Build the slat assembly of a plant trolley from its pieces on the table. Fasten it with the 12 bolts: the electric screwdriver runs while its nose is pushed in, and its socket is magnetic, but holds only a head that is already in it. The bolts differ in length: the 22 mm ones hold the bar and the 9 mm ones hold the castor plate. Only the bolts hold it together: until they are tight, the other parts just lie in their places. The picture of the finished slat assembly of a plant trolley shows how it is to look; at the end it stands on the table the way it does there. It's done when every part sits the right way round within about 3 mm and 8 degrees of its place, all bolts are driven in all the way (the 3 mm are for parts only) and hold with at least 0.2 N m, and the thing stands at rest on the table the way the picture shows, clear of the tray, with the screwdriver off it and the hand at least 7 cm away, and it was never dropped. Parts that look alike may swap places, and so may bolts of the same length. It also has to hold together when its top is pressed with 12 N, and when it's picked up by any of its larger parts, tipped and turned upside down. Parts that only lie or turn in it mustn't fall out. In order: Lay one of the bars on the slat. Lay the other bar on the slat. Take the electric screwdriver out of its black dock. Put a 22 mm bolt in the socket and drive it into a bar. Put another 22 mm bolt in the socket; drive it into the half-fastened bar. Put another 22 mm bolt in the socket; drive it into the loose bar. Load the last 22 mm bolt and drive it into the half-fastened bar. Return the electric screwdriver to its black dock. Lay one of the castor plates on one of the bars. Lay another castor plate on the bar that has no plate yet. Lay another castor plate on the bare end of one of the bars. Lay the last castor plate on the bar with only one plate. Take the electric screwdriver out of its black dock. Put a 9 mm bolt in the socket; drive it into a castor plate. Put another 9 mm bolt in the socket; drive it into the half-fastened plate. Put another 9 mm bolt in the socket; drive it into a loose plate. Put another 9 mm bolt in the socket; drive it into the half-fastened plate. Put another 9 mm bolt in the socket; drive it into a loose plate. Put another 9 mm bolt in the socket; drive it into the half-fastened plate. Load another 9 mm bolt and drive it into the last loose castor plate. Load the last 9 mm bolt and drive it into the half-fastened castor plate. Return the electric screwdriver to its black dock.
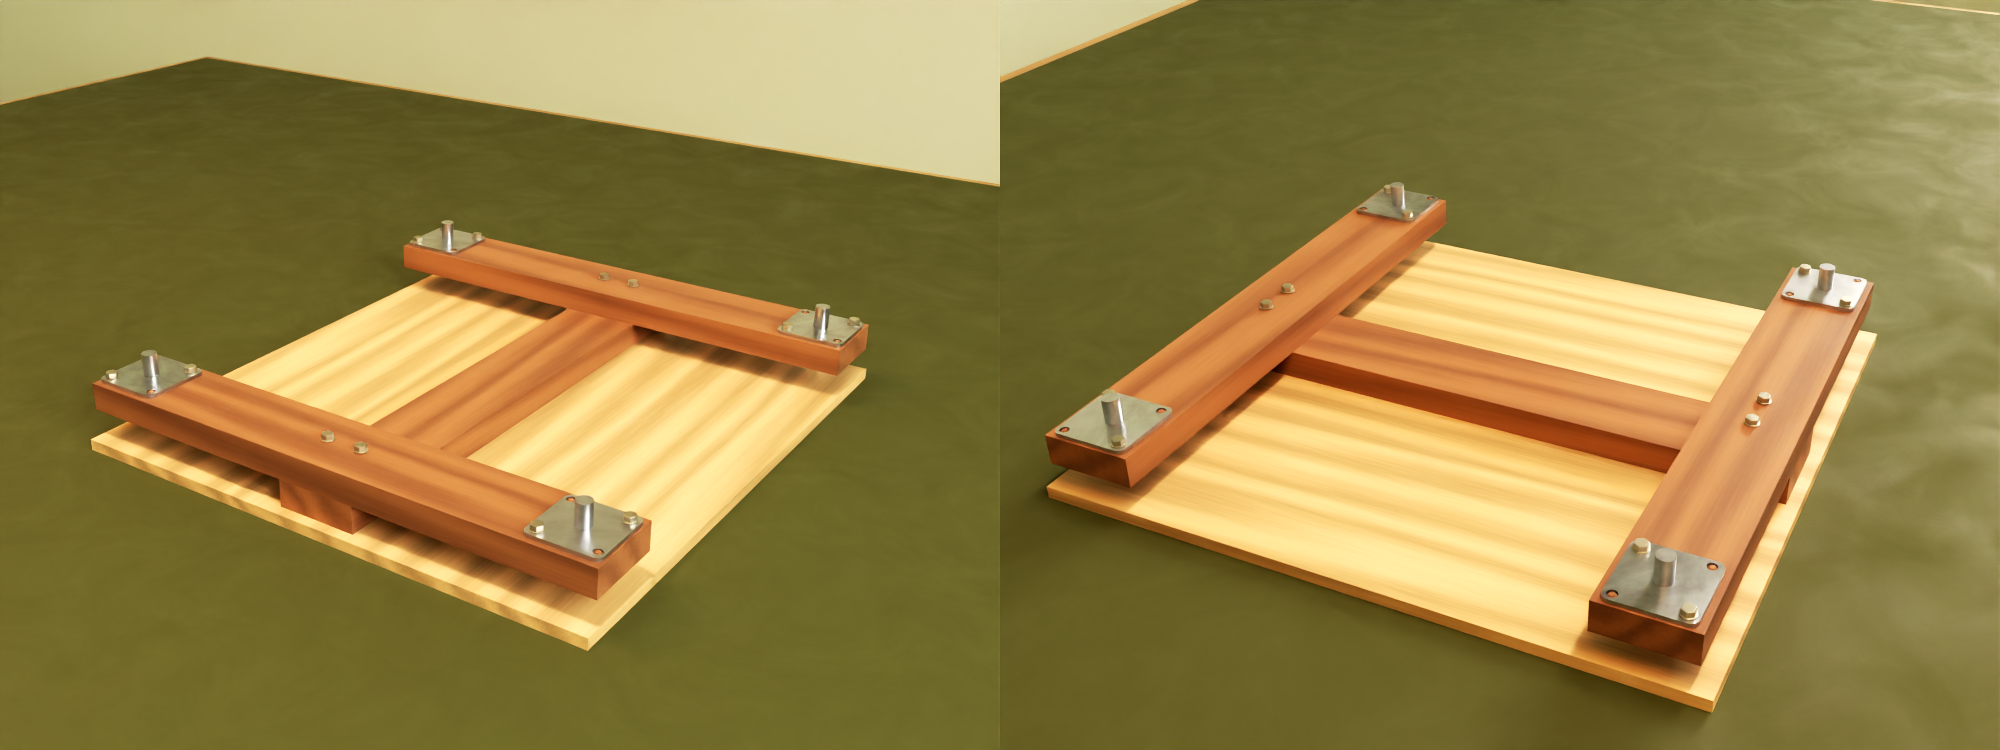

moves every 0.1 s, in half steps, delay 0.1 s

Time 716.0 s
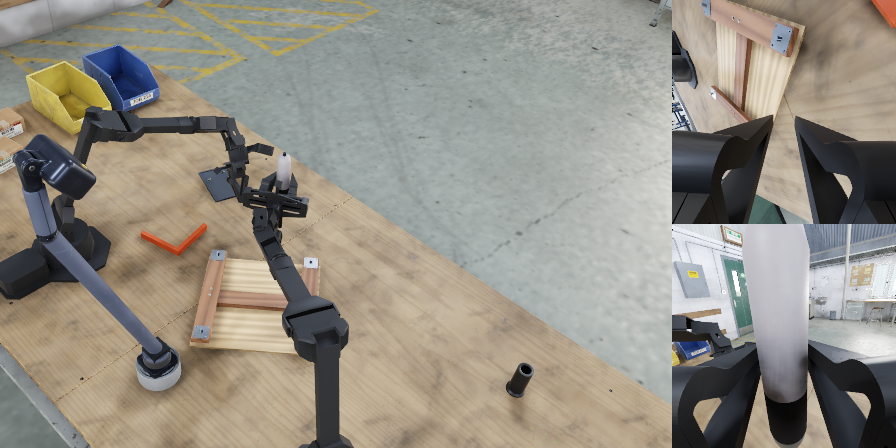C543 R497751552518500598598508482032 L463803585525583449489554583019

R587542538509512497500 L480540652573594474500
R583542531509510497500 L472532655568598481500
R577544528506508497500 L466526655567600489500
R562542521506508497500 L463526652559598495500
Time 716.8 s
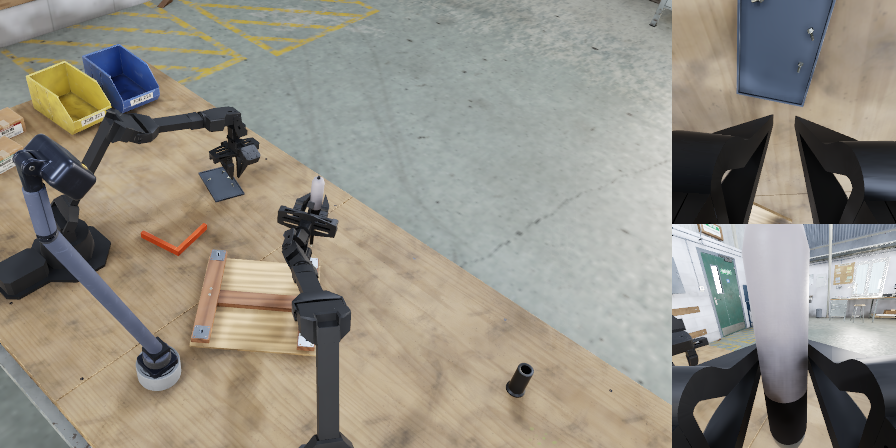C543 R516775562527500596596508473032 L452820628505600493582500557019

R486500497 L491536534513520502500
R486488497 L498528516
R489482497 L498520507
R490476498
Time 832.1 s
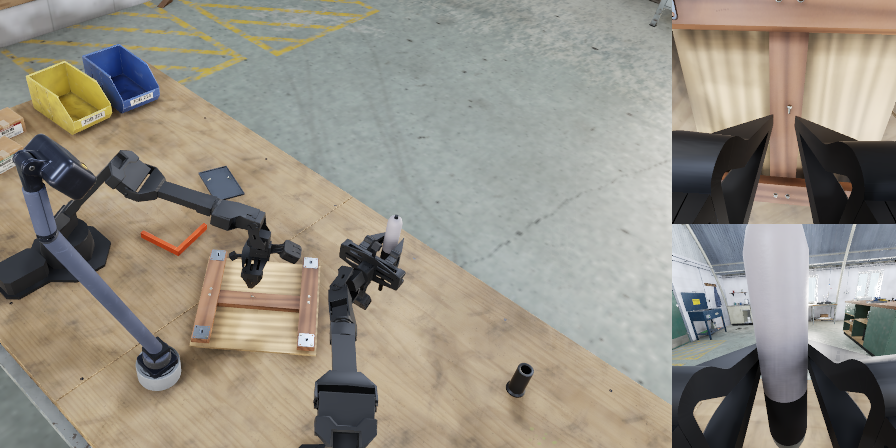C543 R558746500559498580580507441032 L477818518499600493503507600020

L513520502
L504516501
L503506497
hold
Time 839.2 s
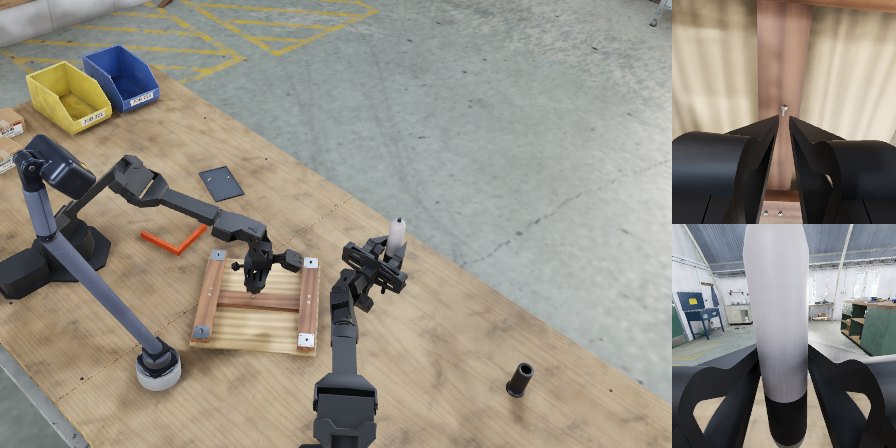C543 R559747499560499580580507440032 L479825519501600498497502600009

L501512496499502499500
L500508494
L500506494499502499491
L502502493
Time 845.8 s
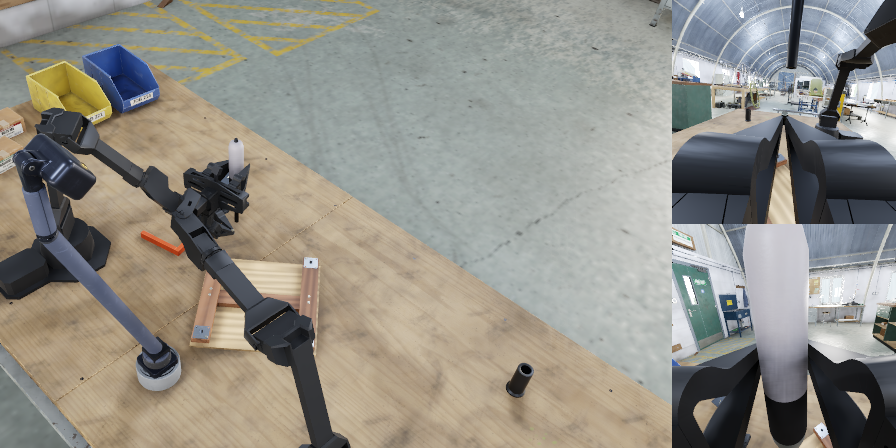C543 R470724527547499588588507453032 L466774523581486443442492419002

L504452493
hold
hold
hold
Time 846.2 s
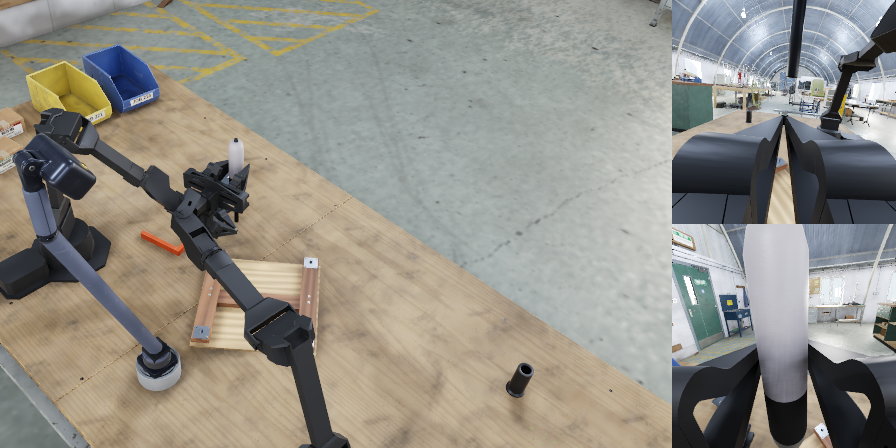C543 R470724527547499588588507453032 L467772522582486444443492418002

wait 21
R516454488 L500462497
L500458500
L499450499
R514454486 L499438496499502490500
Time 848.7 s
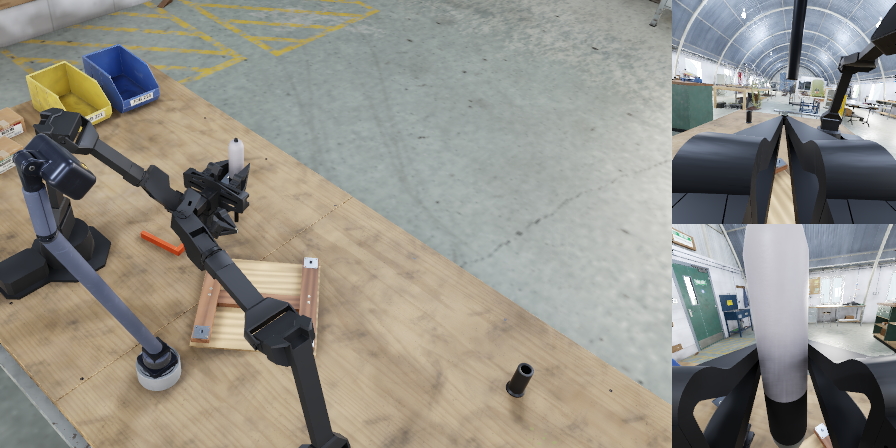C543 R470724527547499588588507453032 L467772522582485444443492418002

L499432496
L497434497
R514456486 L496438499
R514458486508500503500 L496444499500502489500
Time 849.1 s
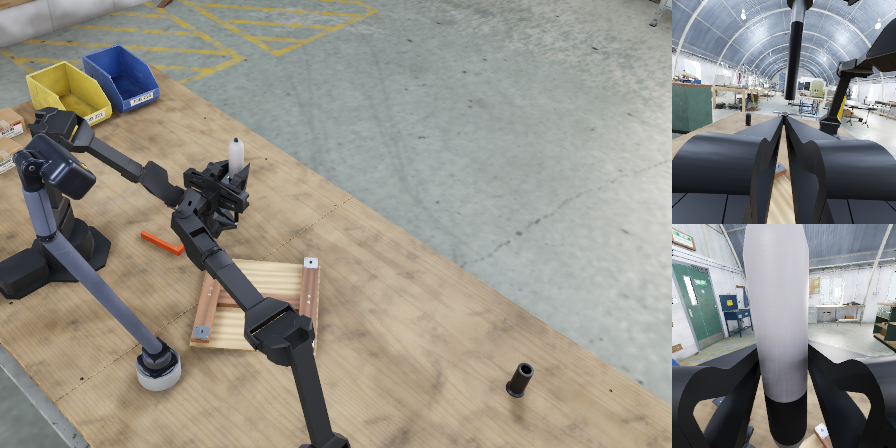C543 R470724527547499588588507453032 L467767522581485444442492419002

R514460489 L496446499
R513462490 L496450499
R513464490 L497452500
hold
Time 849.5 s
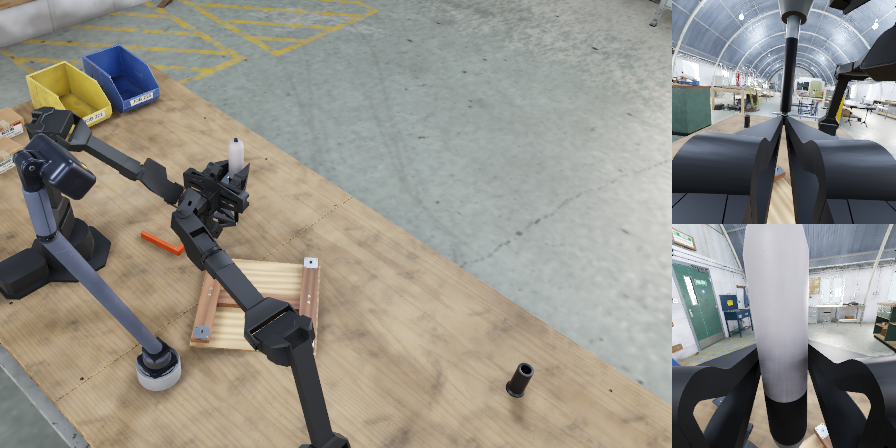C543 R470724527547499588588507453032 L467765522581485443442493419002

L499460499
L501468496497502491500
L502472493
L503472492
L506472492
hold
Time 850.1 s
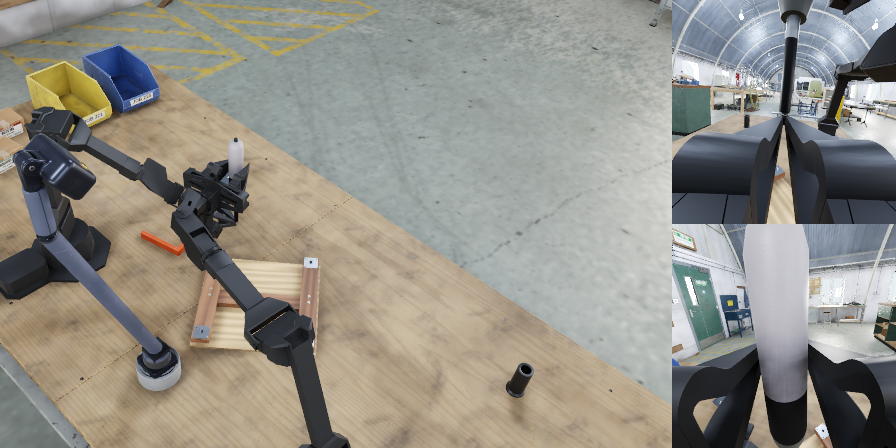C543 R470724527547499588588507453032 L467765521581485443442492419002

L506472492
hold
L504472493
hold
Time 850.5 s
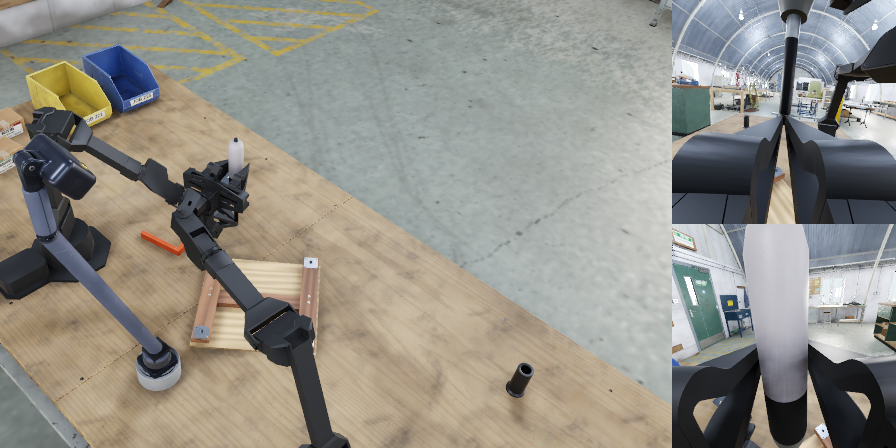C543 R470724527547499588588507453032 L468764521581485443441492419002

hold
hold
hold
hold
hold
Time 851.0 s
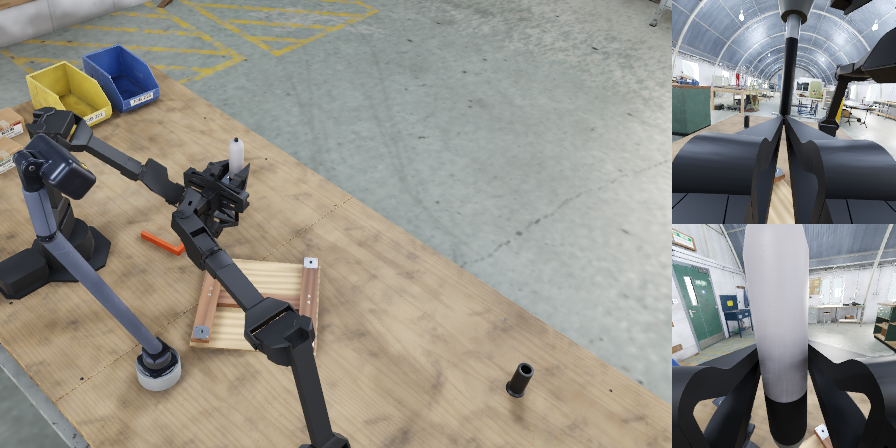C543 R470724527547499588588507453032 L468764521581484443442492419001

hold
hold
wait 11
L499466496502500493500
R513464490 L496458501503500494500
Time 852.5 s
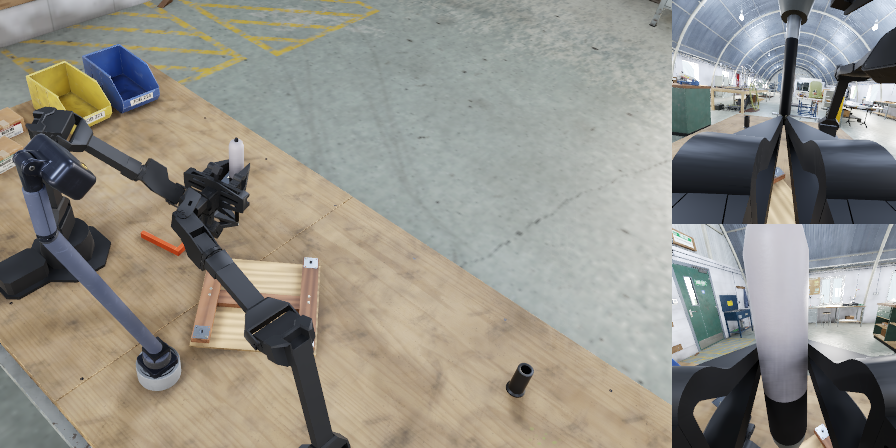C543 R470724527547499588588507453032 L468764521581484443442492419002

L494454503507500502500
R513466490 L491450503513502507500
L494452503521500513500
R511466492 L496452501525500515500
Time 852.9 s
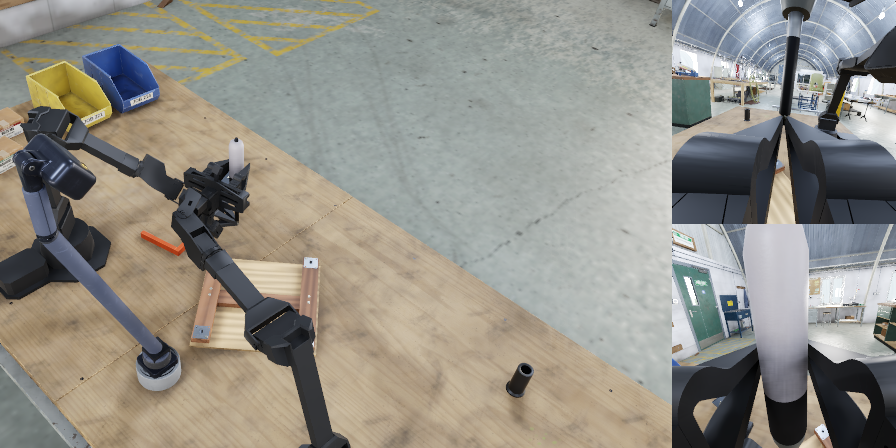C543 R470724527547499588588507453032 L467764521581493442442491419002

R514464489507500504500 L496450499525500515500
R519462488 L496450496525502515500
R519462488507496504500 L497454497522506509500
R517462489507490504500 L501460501518510505500
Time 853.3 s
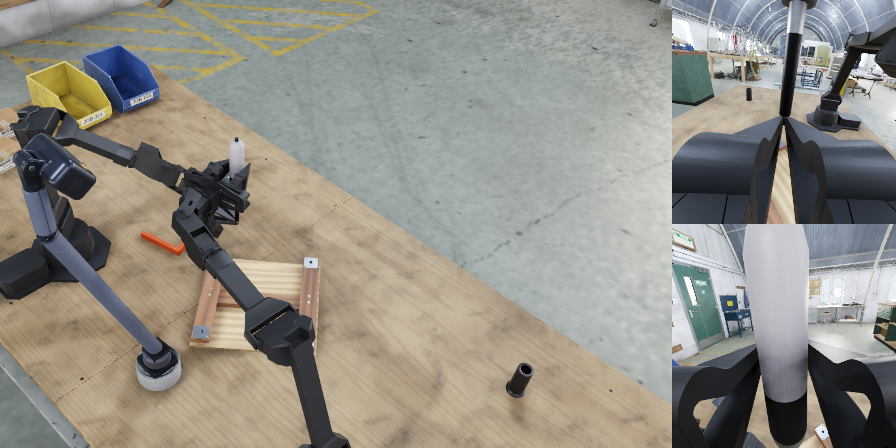C543 R470724527547499588588507454032 L467765522580516442443492419002

R516460490508484506500 L503462503513516499500
R514460492508480506500 L503462506507520493500
R514464492508478506500 L504466504503522492500
R511466492507478504500 L503468503500524492500
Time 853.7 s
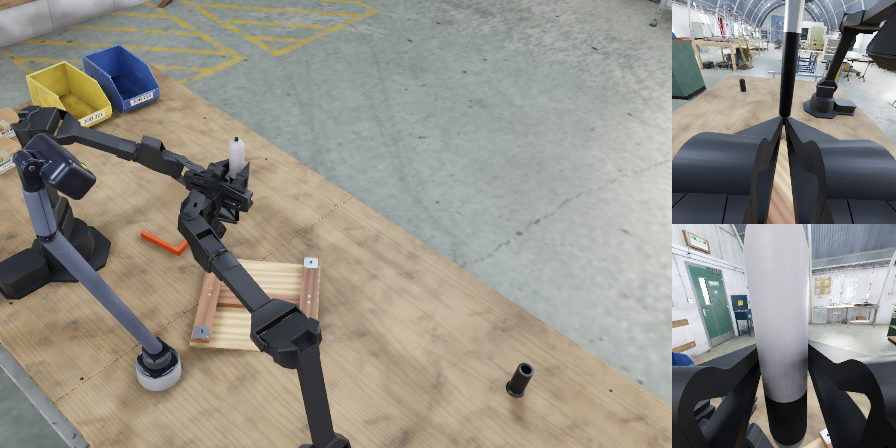C543 R470724528537498593593507463032 L467764522573522436435496424002

R512464489507476504500 L503466500499524493500
R512462489507476504500 L501466501499524493500
R512460489508476506500 L500466500499524493500
R512460489508476506500 L503468500497524491500
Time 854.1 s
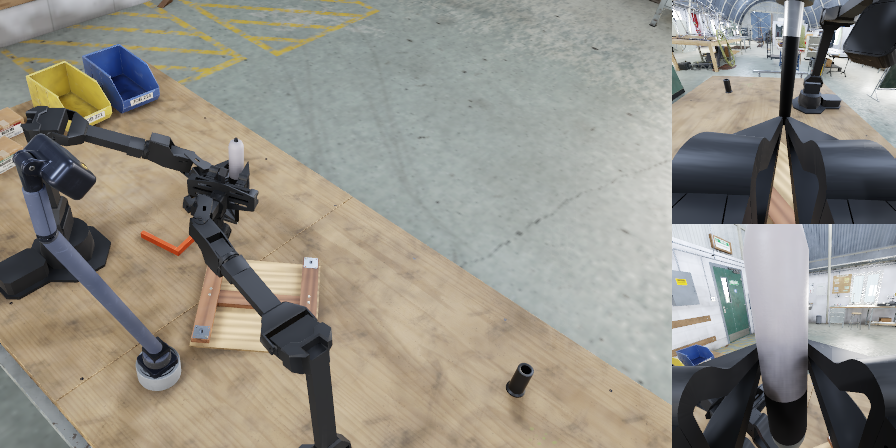C543 R469724528526498597596507474032 L467764522565522428426496432002

R512460489507476504500 L503468500497524491500
R510460487507476504500 L504468499499524490500
R509460486507476504500 L501468499500524492500
R509460486508476503500 L503468500500526492500
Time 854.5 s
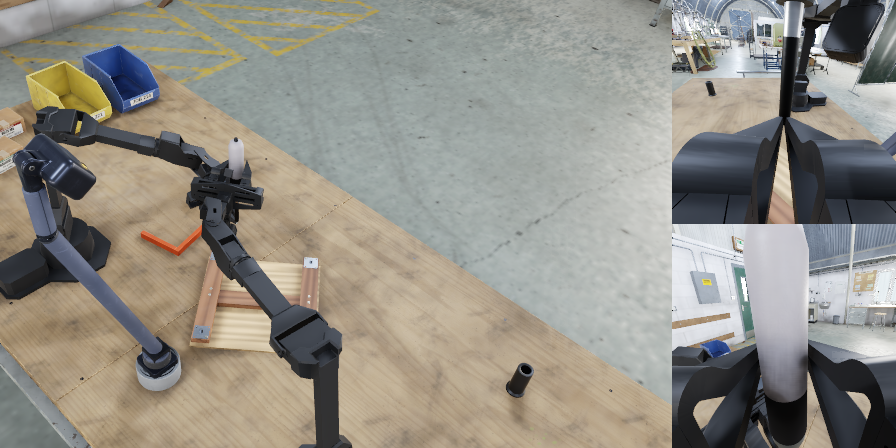C543 R468724528511498599599507489032 L467764522554522419417496444002

R509460486510476504500 L503470500500526492500
R509460486508478503500 L503470500499524493500
R509462486507480504500 L501470501499520493500
R510462485507484504500 L500470500499516493500
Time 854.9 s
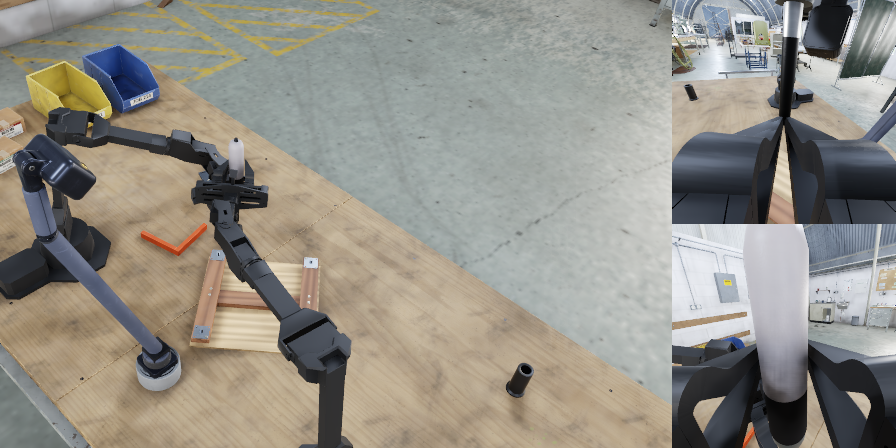C543 R467724528499498600600507501032 L467764522544522413411497455001

hold
R514462486507494504500 L501470501499506493500
hold
hold
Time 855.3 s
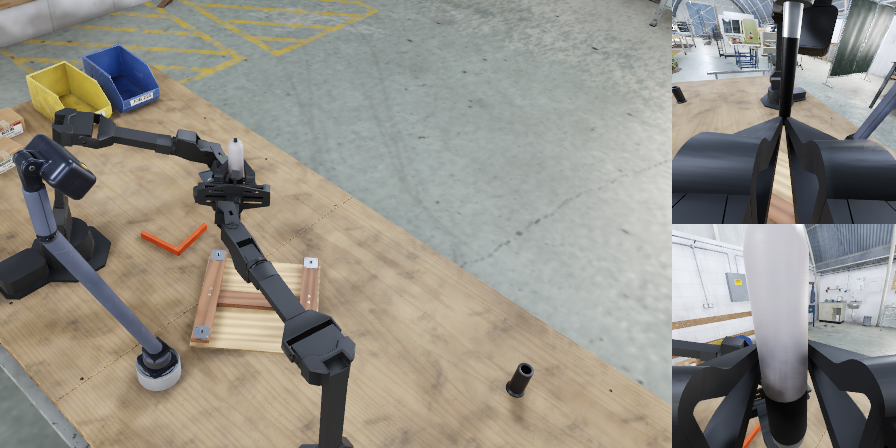C543 R466724528493498600599507507032 L467764521538522410408497460002

hold
hold
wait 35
L503468503496498493514
L503468503496498493506
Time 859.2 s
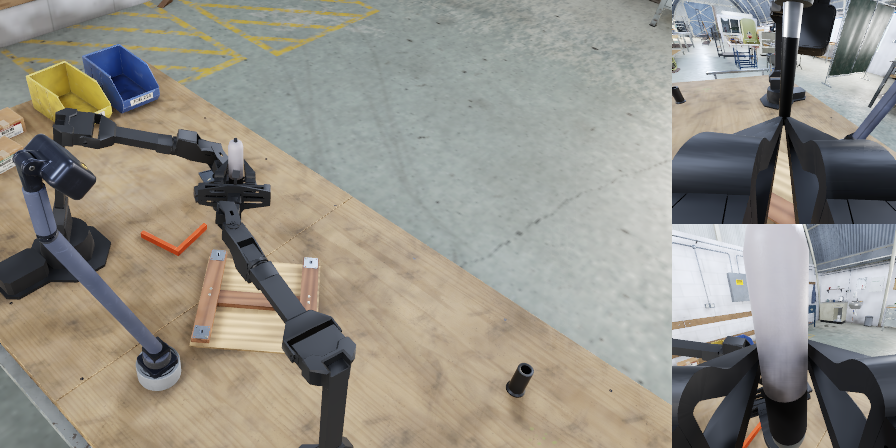C543 R466724528493498600599507508032 L467764521538522410408497461002

hold
R512464489 L500472500
R504466490507500502500
R504464490 L497480500497498494500
R506460489508498503500 L497488500499500496500
R506456489 L497494503
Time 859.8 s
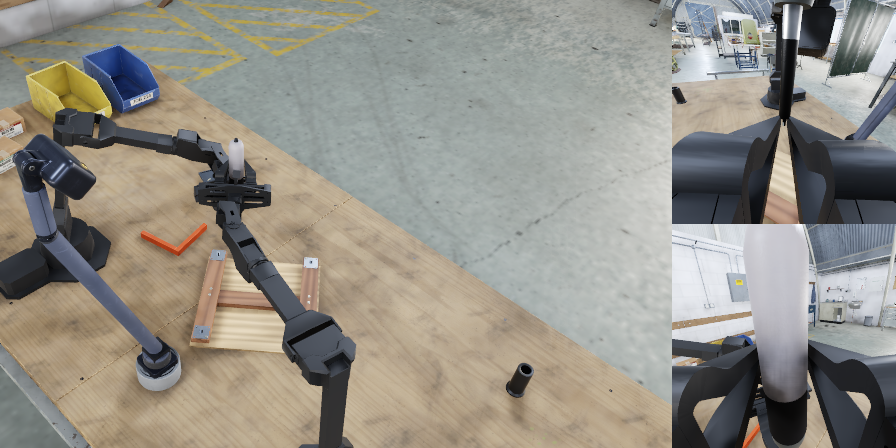C543 R467724528493498600599507507032 L467764522538522410408497460006

R507454487 L497500503500500497500
L500506503
L501508501
R510452487511502503500 L503506503
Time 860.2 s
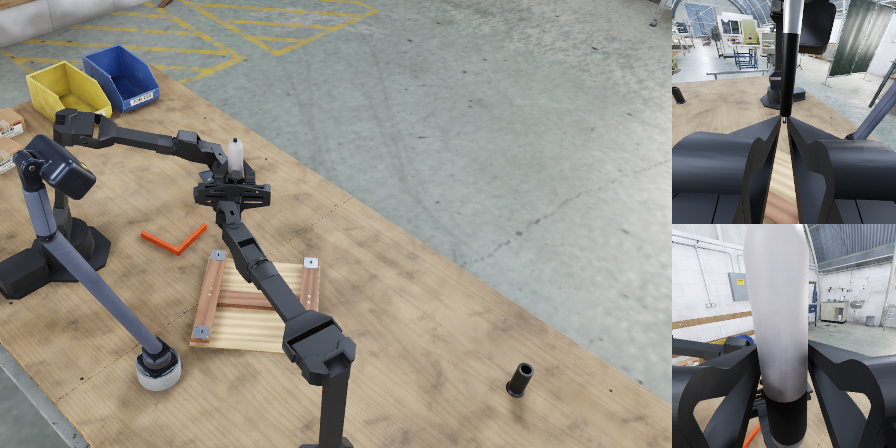C543 R466724528492498600599507508032 L467765521538522410408497461005

L501502501
L501498501
R507456487508500503500
hold
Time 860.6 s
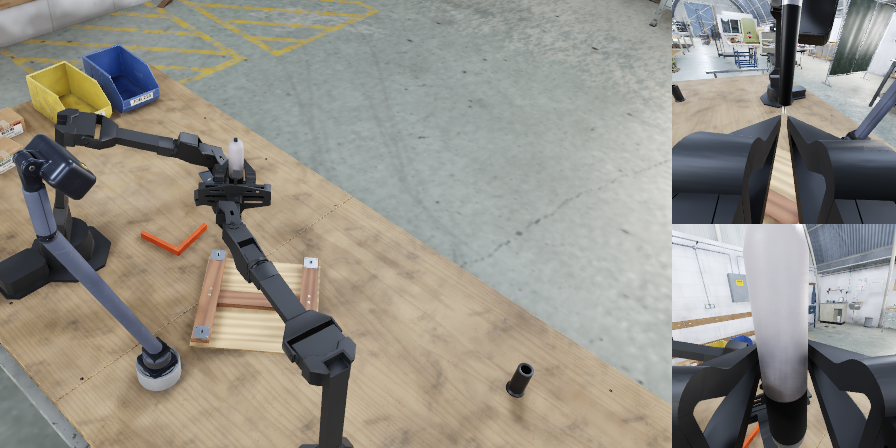C543 R466724528493497600599507508032 L467767522538522410408497461005

hold
hold
hold
hold
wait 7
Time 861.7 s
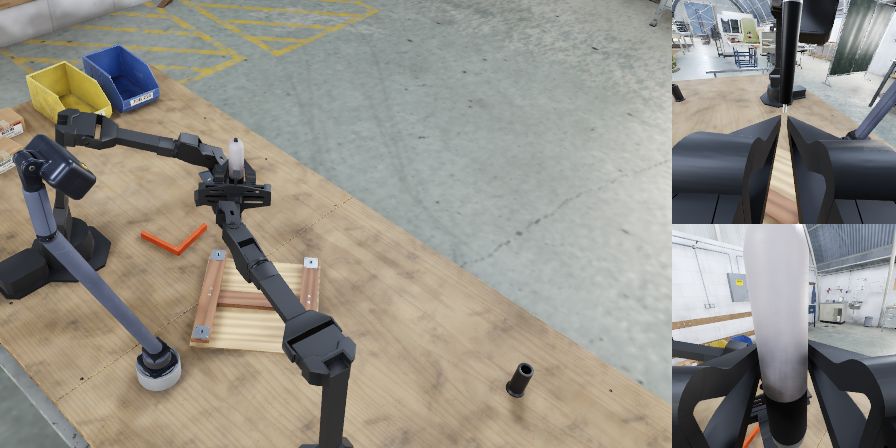C543 R466724528493498600599507508032 L467767522538522410408497461005

hold
hold
hold
hold
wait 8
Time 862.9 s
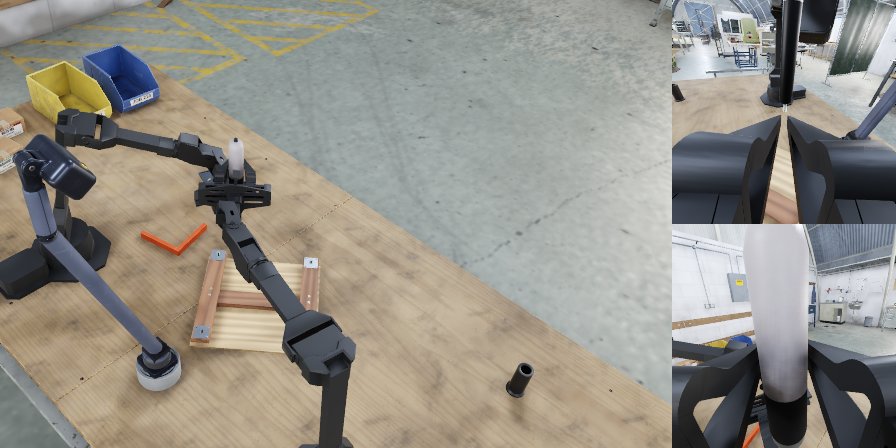C543 R466724528493498600599507508032 L467767522538522410408497461005

hold
hold
hold
hold
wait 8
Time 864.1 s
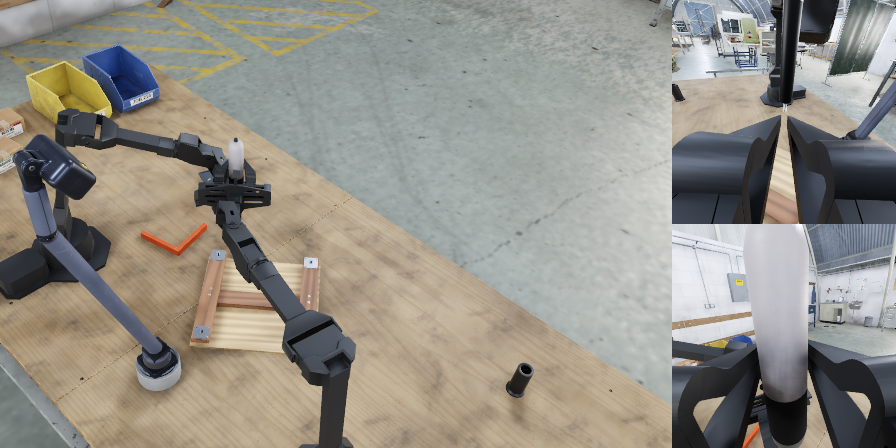C543 R466724528493498600599507508032 L467768522538522410408497461005

hold
hold
hold
hold
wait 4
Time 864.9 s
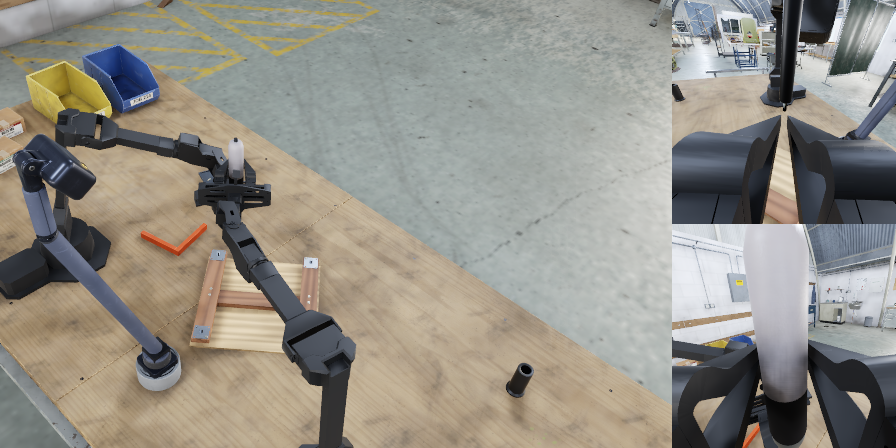C543 R466724528493498600599507508032 L467768522538522410408497461005

hold
hold
hold
L500488503499498496508
R507454487 L496480504500498494500
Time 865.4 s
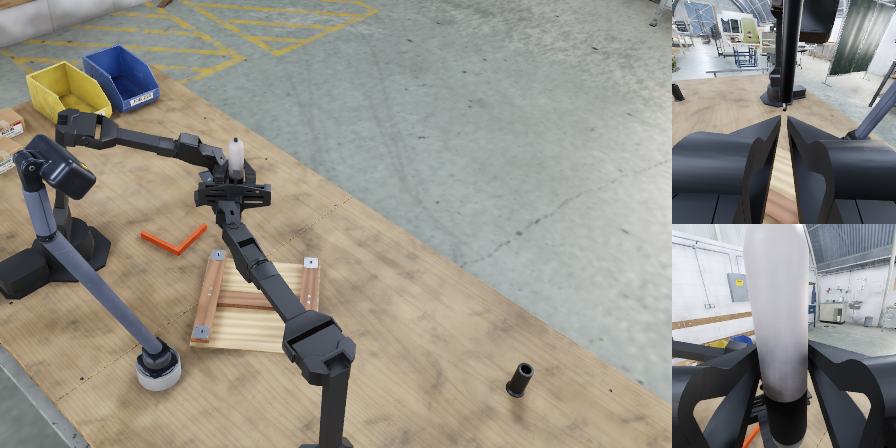C543 R466724528493498600599507508032 L467768522538522410408497461005

L491474508502500493500
L487468518
R510452487511500503500 L481466529
L474462545
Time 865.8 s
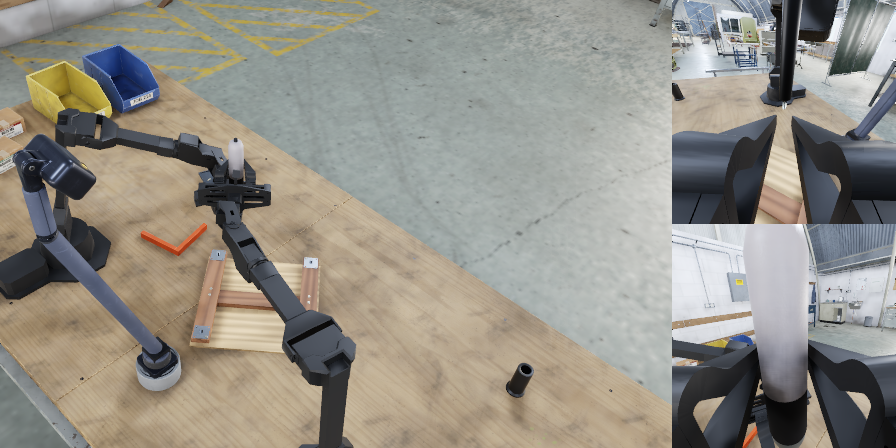C543 R466724528493498600599507508032 L466768522537523410408497461013

L471466559503498492506
L473482576507498490500
L478500590516500488500
L485522600530500485500
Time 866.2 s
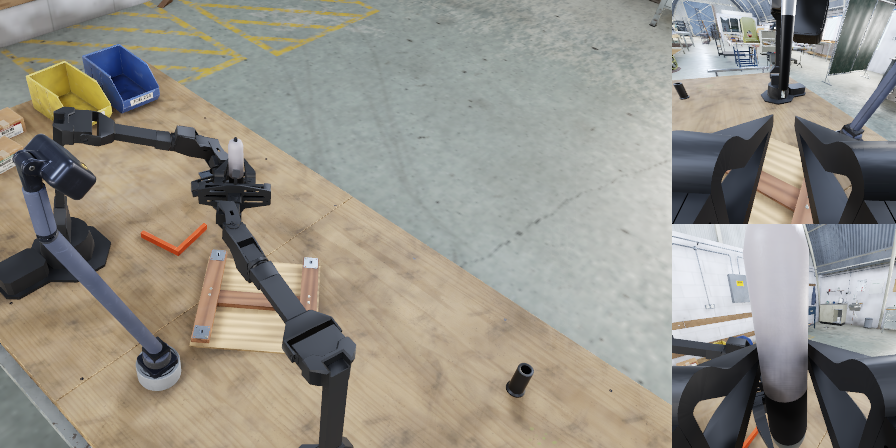C543 R466723528492497600599507508032 L463767532538524411408500461019

L494542606543502481500
R509456483 L504562613553504480500
R509458478510500504500 L506574619560508478500
R505470476513498504500 L503578625561510480500
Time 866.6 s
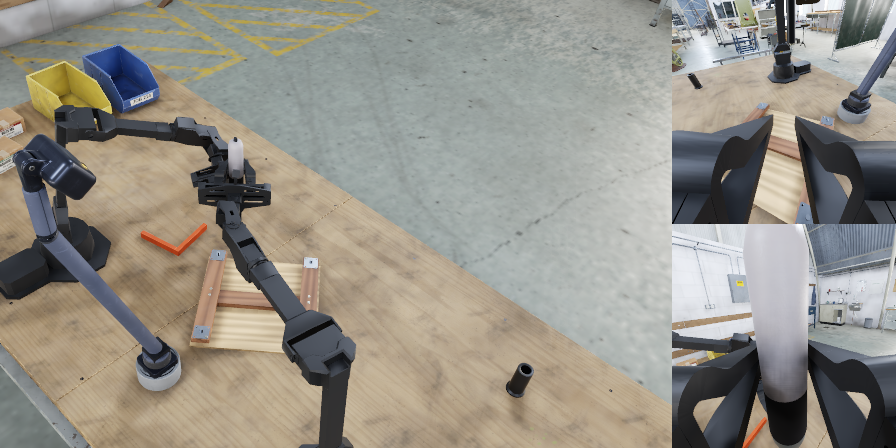C543 R466723528493497600599507508032 L461776548539541417408516464019

R501488472514498503500 L500576627563512481500
R491506462518494502500 L493572629563514484500
R483522453521488499500 L488568628562516487500
R469534441524480499500 L481564630561520488500
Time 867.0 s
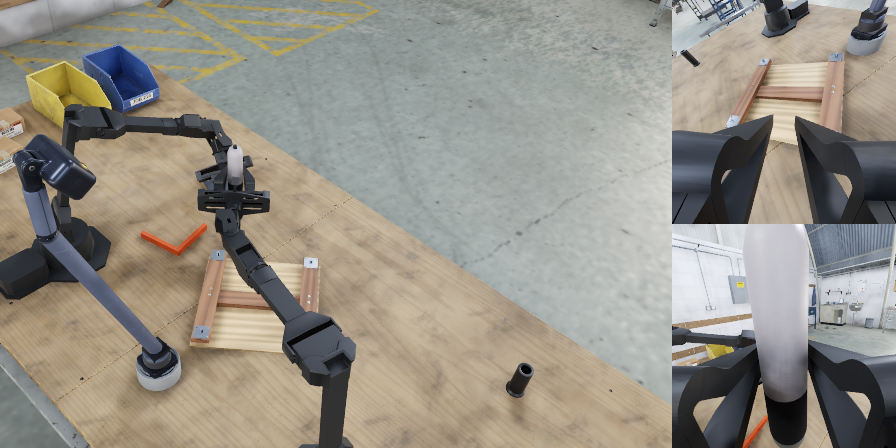C543 R466729527492495600599508508032 L461789565538560430408531478019

R457540436524472496500 L476560631560522493500
R449542427521466496500 L472554635557522495500
R445544423517462497500 L466548638555524497500
R446544418513460499500 L462542639555526500500
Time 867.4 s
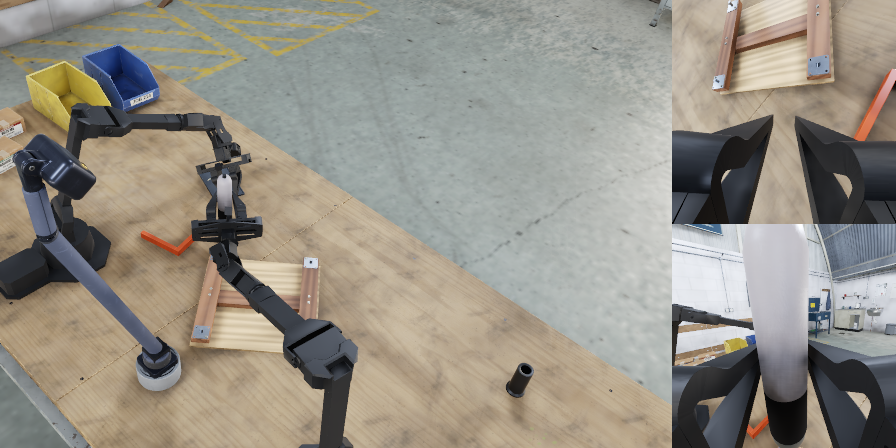C543 R459744521480490597597507521032 L456802585532579448407538501019

R449544418508458500500 L458538638554528501500
R455542419506460500500 L454534636552528505500
R456542420503462500500 L449530638549530508500
R460548427500466500500 L444524640549532511500
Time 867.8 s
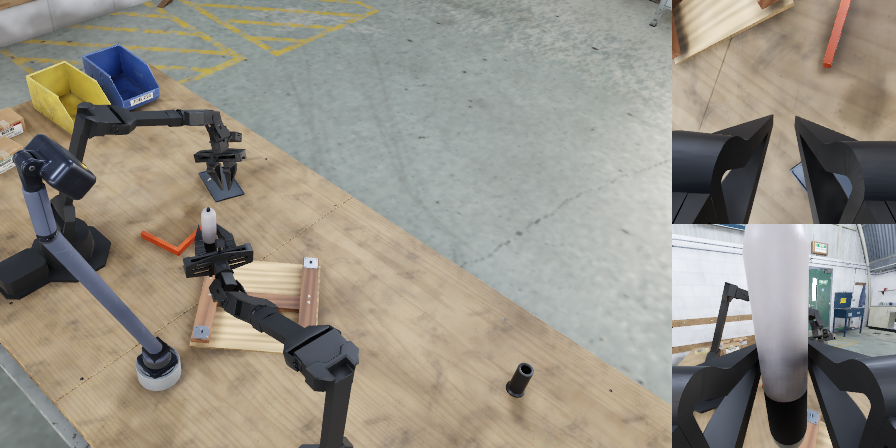C543 R449761509456492590589506544032 L448812608522593470409531529019

R462552437499472501500 L441516643546532514500
R470546454501482501500 L439514636544530514500
R477542470503490503500 L443514622538528513500
R482528481 L451524597529524513500
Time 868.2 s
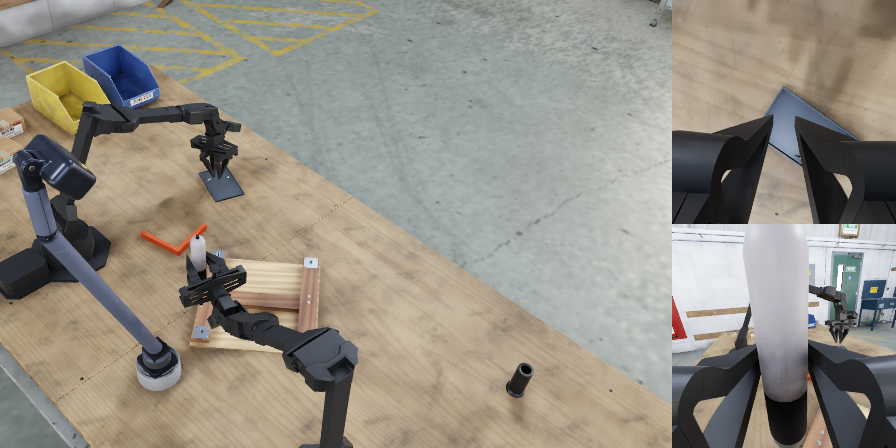C543 R444774500444496583583507556032 L438818628510599489415514550019

R488514487 L460532571522518512500
R490502493 L476534548515512507500
R493494496 L490530530
R494488497 L494524517
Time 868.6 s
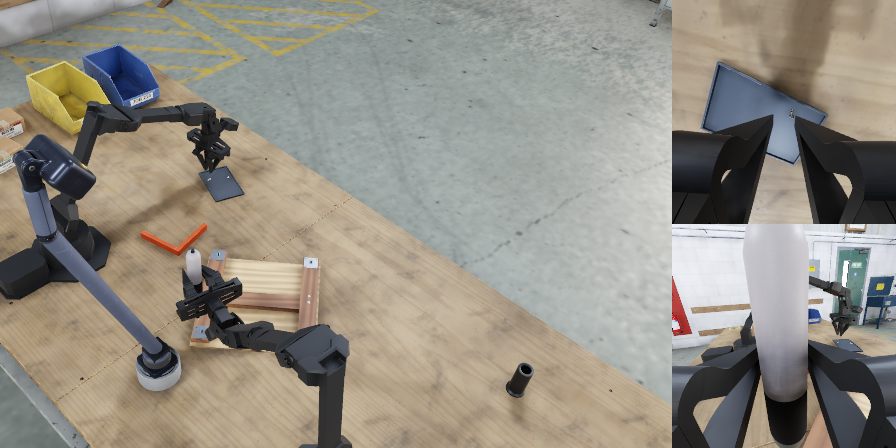C543 R442780498443497582582507557032 L432823638502600498419503559019

R496484496 L497516511
L497506508
hold
hold
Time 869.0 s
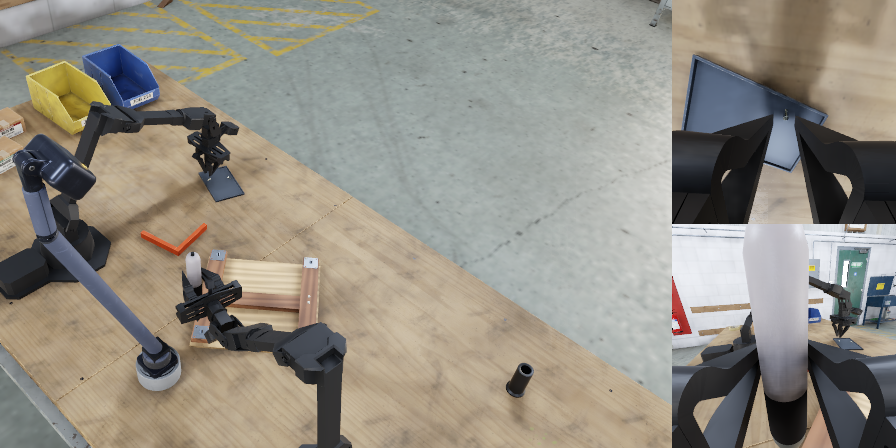C543 R442781498443497582582507557032 L431828639502600500420501560019

hold
hold
hold
hold
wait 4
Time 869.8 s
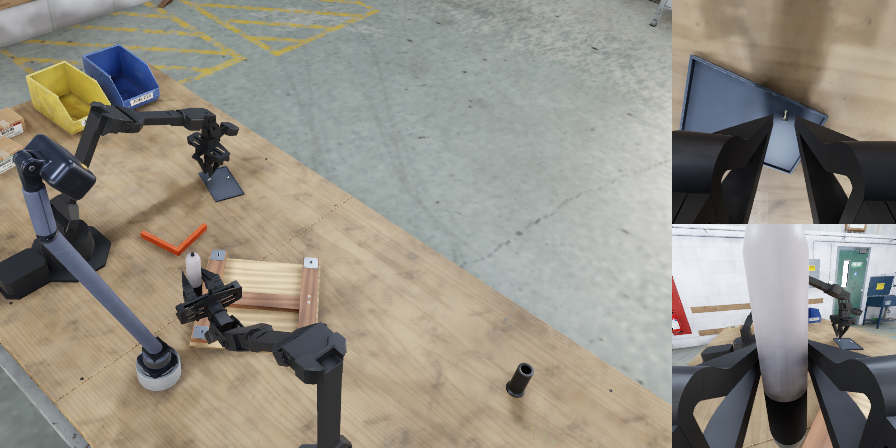C543 R442782498443497582582507557032 L431828639502600500420501560019

hold
hold
hold
hold
hold
hold
hold
hold
L498492507
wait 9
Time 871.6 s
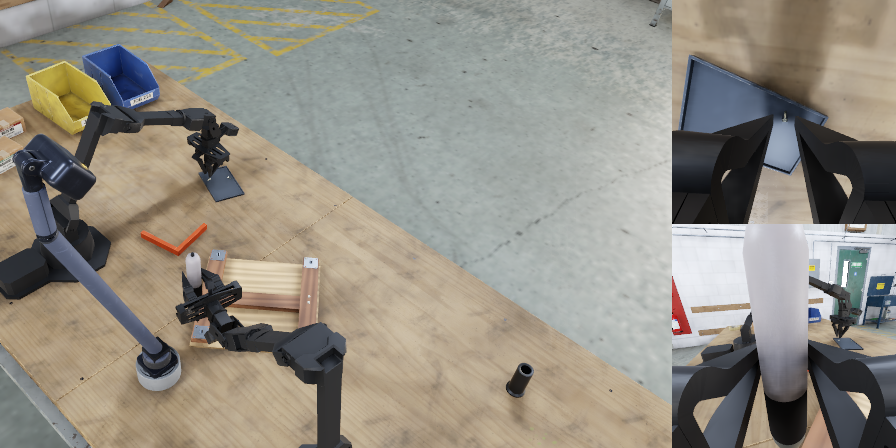C543 R442782498443497582582507557032 L431828639501600499420501560019

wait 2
L501488507503500497494
L504486510
L505488511504500496500
L505492514
L507500516504502496500
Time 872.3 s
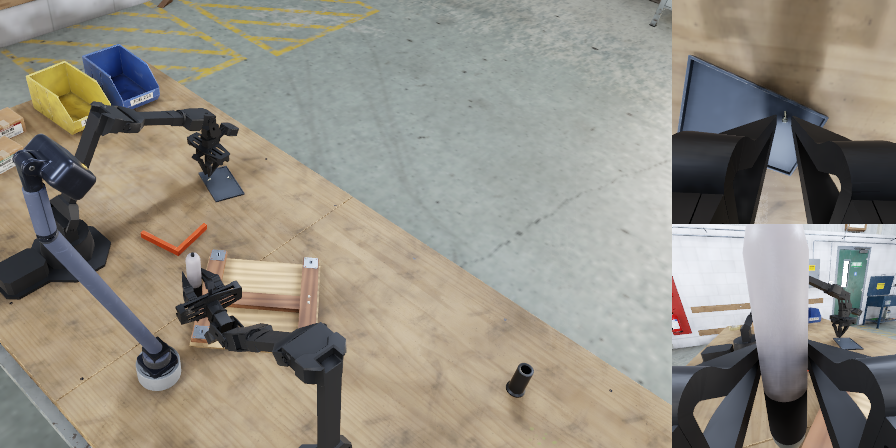C543 R442782498443497582582507557032 L431829639501600499420501560013

L503510514503502497500
L500516511501502499500
L500516511
L500514508
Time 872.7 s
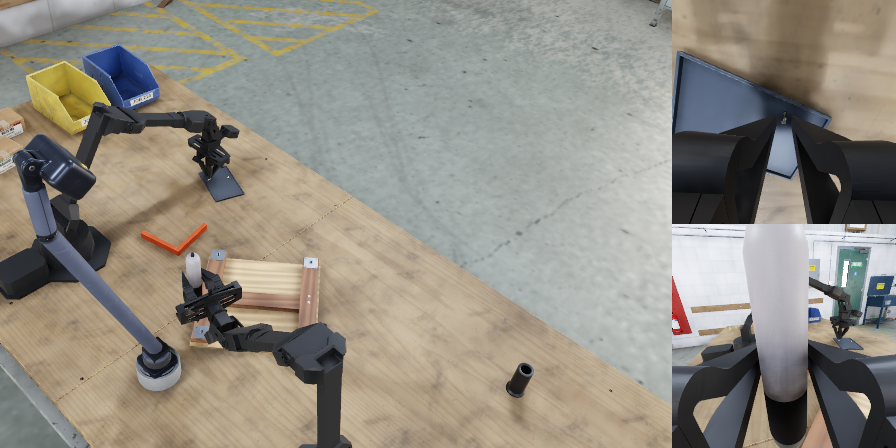C543 R442782498443497582582507557032 L431831640502600500421501561013

L501512507
L500506506
L499502504
L499500504501500499486
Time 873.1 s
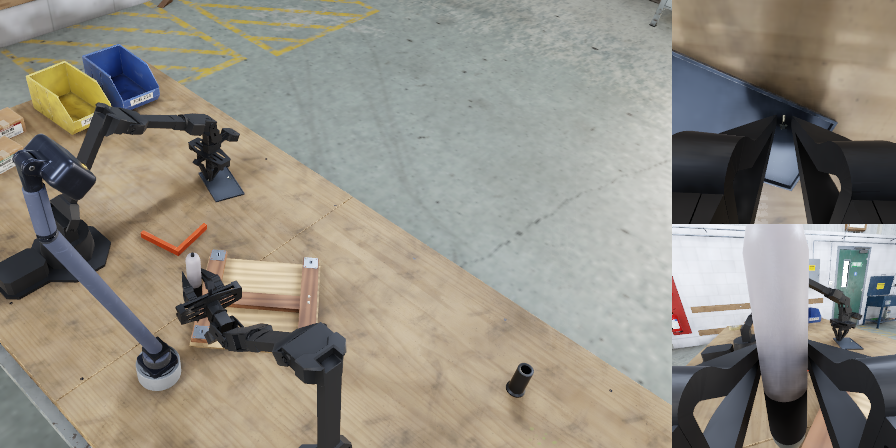C543 R442782498443497582582507557032 L431834640501600499421501561014

hold
L496500504
hold
hold
